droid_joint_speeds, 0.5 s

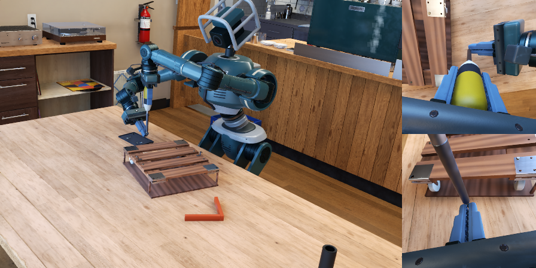R joints 49 54 -58 110 -73 56 -52, 419 -90 91, 1 80 -59, 100 -1 1, 2. L joints 105 0 -84 78 -76 99 -125, 418 -77 245, -1 1 -100, -41 -91 -1, 35. Torso joints 304. Base. Camera 1506 1363 803, -65 -66 -36, -73 68 8

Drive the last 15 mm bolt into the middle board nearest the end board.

[0.00, 0.00, 0.00, 0.00, 0.00, 0.00, 0.00, 1.00, 0.00, 0.01, -0.02, 0.02, 0.01, -0.03, 0.27, 1.00, 0.000, 0.000, 0.000, 0.000]
